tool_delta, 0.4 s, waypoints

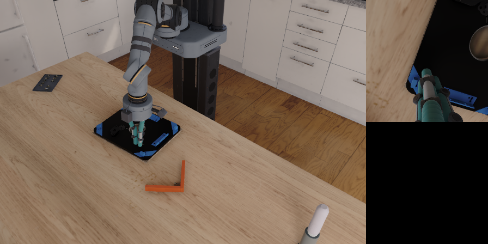R -169 831 885, -7 100 0, -48 -4 88, 6. Base. Camera 1651, 0 64 77, 100 0 0

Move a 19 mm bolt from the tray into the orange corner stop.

R499500500499500500498 B500607501
